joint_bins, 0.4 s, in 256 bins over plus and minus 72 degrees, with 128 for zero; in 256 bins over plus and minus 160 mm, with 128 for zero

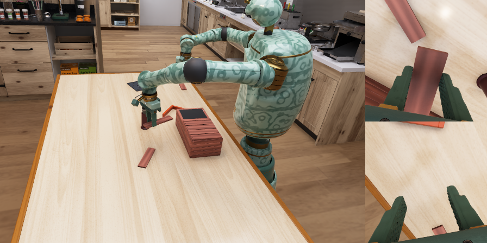R joints 89 62 -90 107 -125 100 -80, 458 -313 938, 0 3 -100, 100 9 0, 56. L joints 106 27 -124 77 -92 77 62, 546 201 897, -8 -1 -100, 67 -74 -4, 37. Torso joints 325. Base. Camera 312 1309 1575, 7 -86 -51, -99 -12 7

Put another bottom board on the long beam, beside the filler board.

125 136 123 107 133 118 86 150 133 122 127 139 129 128 76 79 128 128 128 128
